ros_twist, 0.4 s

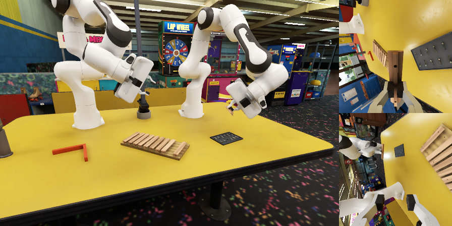R 431 -36 284, 7 85 -52, -4 -52 -86, 38. L 479 366 172, -31 -69 -66, 26 60 -75, 5. Camera 1155 -175 401, -91 29 -30, 30 95 1

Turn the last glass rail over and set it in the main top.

right_twist: {linear: {x: -0.022, y: -0.083, z: -0.121}, angular: {x: 0.97, y: -0.05, z: 0.15}}
right_gripper: {position: 0.038}
left_twist: {linear: {x: -0.003, y: -0.234, z: 0.026}, angular: {x: -0.47, y: 0.17, z: 0.29}}
left_gripper: {position: 0.000}
